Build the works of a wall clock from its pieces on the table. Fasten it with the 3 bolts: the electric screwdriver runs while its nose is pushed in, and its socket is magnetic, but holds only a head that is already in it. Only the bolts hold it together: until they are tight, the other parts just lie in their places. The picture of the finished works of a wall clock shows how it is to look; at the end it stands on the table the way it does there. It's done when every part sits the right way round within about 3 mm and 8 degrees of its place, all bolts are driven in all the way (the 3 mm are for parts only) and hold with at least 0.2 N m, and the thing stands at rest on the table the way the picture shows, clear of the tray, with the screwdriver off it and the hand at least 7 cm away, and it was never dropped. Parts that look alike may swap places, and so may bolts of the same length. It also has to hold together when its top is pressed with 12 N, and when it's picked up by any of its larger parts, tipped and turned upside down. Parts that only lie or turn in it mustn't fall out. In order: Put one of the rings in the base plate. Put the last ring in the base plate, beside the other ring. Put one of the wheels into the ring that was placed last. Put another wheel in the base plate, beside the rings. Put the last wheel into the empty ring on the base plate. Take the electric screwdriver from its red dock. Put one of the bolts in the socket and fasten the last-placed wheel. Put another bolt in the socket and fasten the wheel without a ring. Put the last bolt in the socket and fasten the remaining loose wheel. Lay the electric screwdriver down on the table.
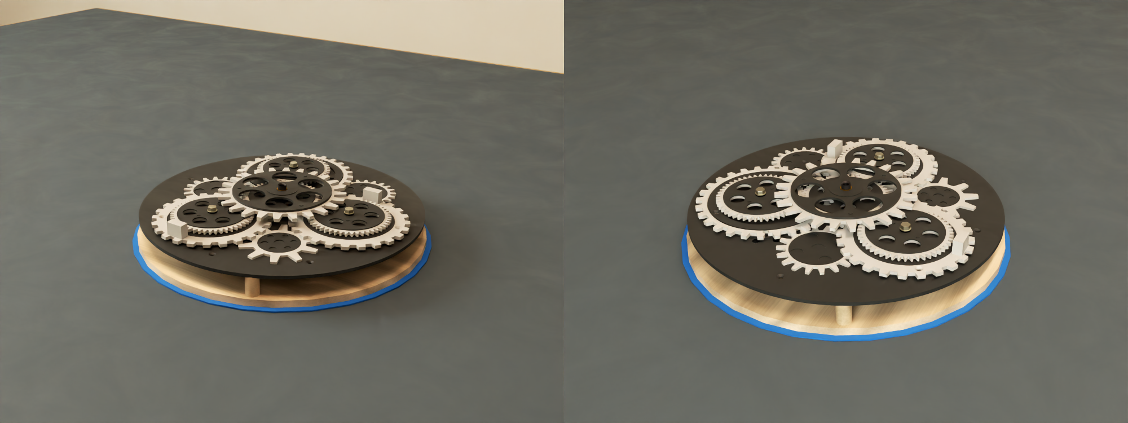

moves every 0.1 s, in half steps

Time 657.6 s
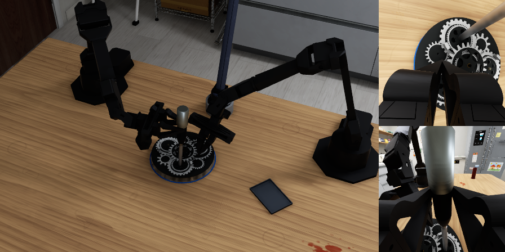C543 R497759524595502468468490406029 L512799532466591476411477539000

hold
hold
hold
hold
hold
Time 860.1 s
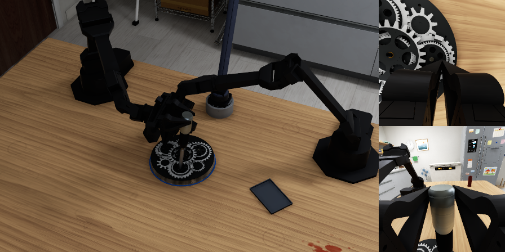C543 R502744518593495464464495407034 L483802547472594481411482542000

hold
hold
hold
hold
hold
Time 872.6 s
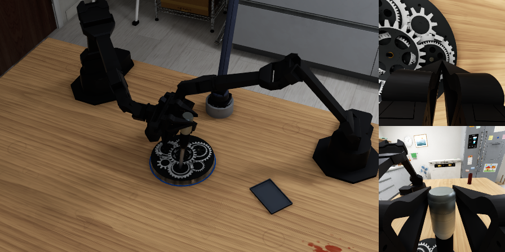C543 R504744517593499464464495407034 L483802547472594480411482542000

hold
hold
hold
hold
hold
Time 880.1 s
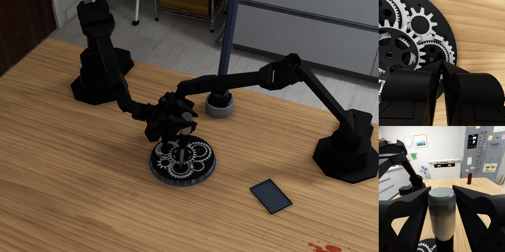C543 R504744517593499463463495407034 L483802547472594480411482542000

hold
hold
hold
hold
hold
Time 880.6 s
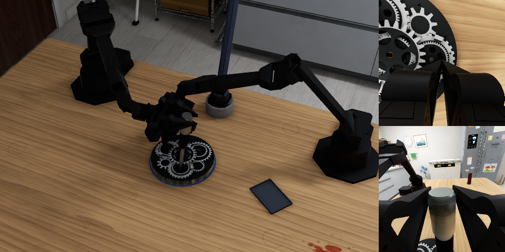C543 R504744517593499463463495407034 L483802547472594480411482542000

hold
hold
hold
hold
hold
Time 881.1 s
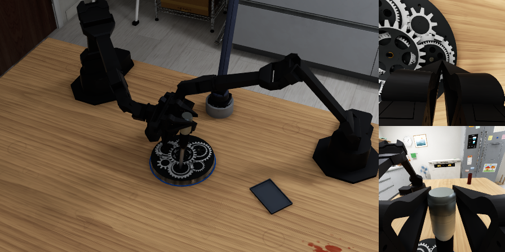C543 R504744517593499463463495407034 L483802547472594480411482542000

hold
hold
hold
hold
hold
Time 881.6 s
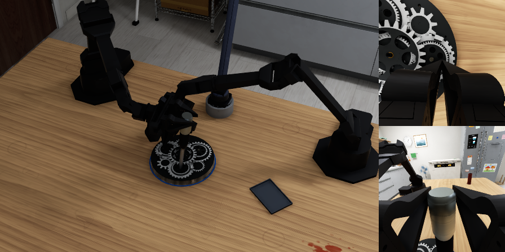C543 R504744517593499463463495407034 L483802547472594480411482542000

hold
hold
hold
hold
hold
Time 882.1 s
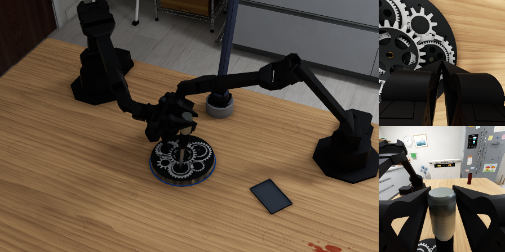C543 R504744517593499463463495407034 L483802547472594480411482542000

hold
hold
hold
hold
hold
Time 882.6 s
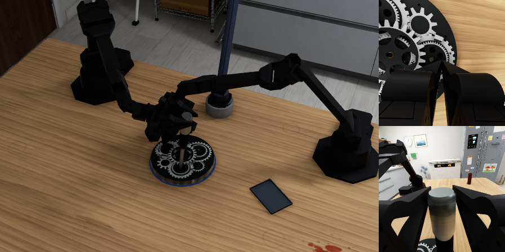C543 R504744517593499463463495407034 L483802547472594480411482542000

hold
hold
hold
hold
hold
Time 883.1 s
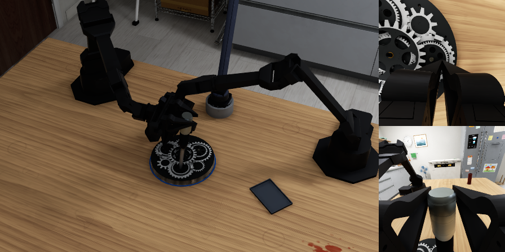C543 R504744517593499463463495407034 L483802547472594480411482542000

hold
hold
hold
hold
hold
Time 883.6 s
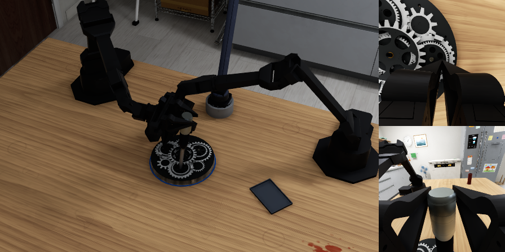C543 R504744517593499463463495407034 L483802547472594480411482542000

hold
hold
hold
hold
hold
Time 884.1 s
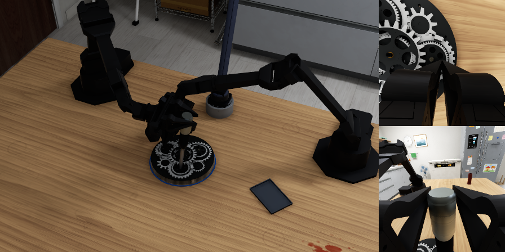C543 R504744517593499463463495407034 L483802547472594480411482542000

hold
hold
hold
L537598498
hold
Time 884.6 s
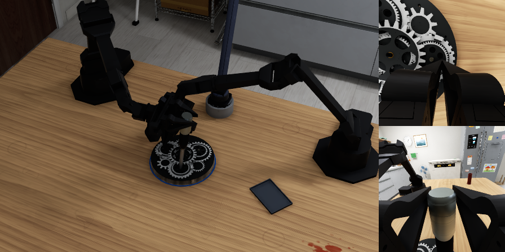C543 R504744517593499463463495407034 L483802547472594480411482542000

hold
hold
hold
hold
hold
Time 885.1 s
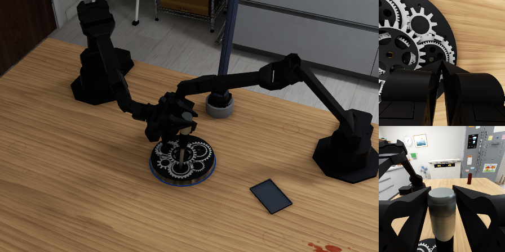C543 R504744517593499463463495407034 L483802547472594480411482542000

hold
hold
hold
hold
hold
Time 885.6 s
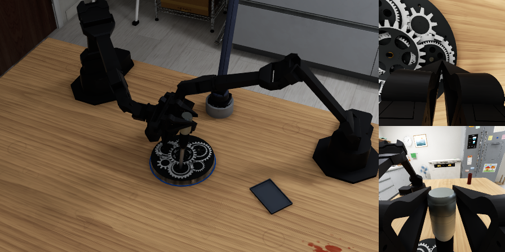C543 R504744517593499463463495407034 L483802547472594480411482542000

hold
hold
hold
hold
hold
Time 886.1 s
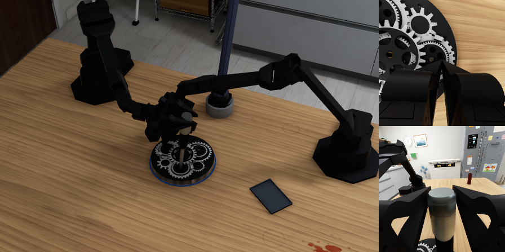C543 R504744517593499463463495407034 L483802547472594480411482542000

hold
hold
hold
hold
hold
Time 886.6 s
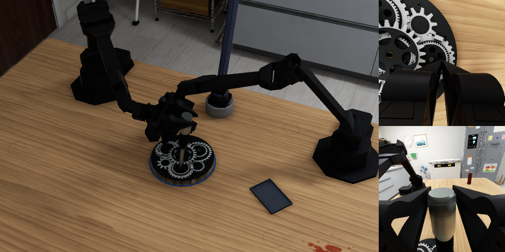C543 R504744517593499463463495407034 L483802547472594480411482542000

hold
hold
hold
hold
hold
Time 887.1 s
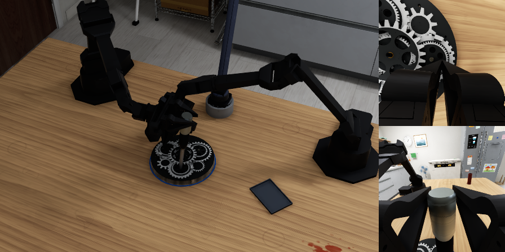C543 R504744517593499463463495407034 L483802547472594480411482542000

hold
hold
hold
hold
hold
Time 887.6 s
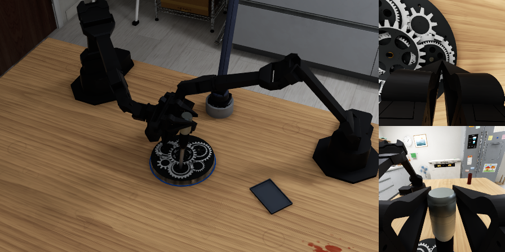C543 R504744517593499463463495407034 L483802547472594480411482542000

hold
hold
hold
hold
hold
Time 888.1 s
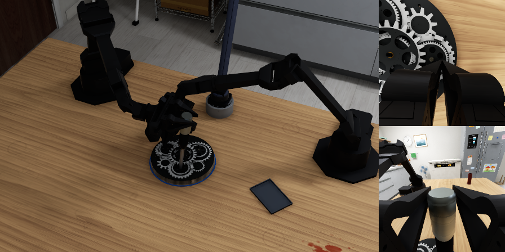C543 R504744517593499463463495407034 L483802547472594480411482542000

hold
hold
hold
hold
hold
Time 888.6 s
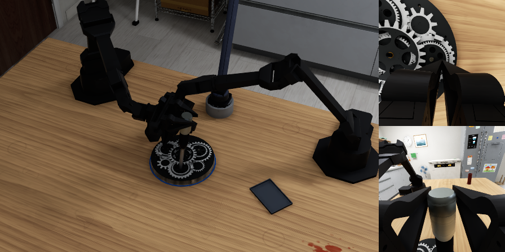C543 R504744517593499463463495407034 L483802547472594480411482542000

hold
hold
hold
hold
hold
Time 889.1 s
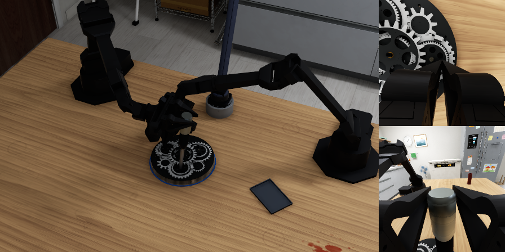C543 R504744517593499463463495407034 L483802547472594480411482542000

hold
hold
hold
hold
hold
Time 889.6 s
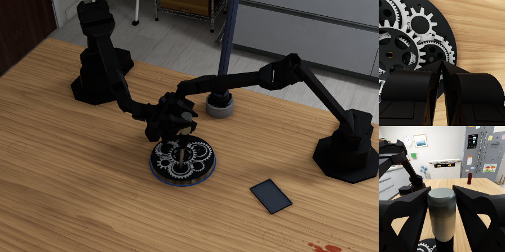C543 R504744517593499463463495407034 L483802547472594480411482542000

hold
hold
hold
hold
hold
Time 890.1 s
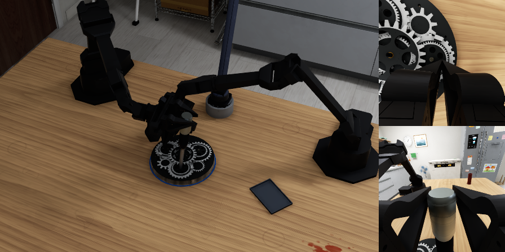C543 R504744517593499463463495407034 L483802547472594480411482542000

hold
R500492497
R499488498
R498484501499502498500
R498478501
